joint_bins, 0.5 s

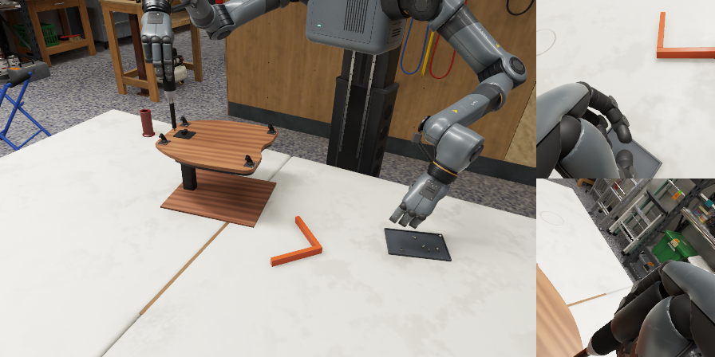R joints 50 38 -24 91 65 -76 -8, 682 -131 1131, 7 6 -100, 67 73 10, 15, tips 8 30 122, 25 64 125, 6 59 124, -14 43 56. L joints -18 53 -1 107 60 -59 19, 420 407 836, -25 -34 -91, -95 -8 29, 0, tips 17 -35 107, 25 -58 109, 6 -44 75, -13 -40 67. Torso joints 740. Base. Camera 1198 638 1406, -64 -55 -54, -66 75 2

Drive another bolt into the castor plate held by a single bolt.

128 128 128 128 127 128 129 1 128 128 128 128 128 128 128 128 128 128 128 128 90 112 127 142 31 168 143 0 128 128 128 128 128 128 128 128 128 128 128 128 128 128 128 128
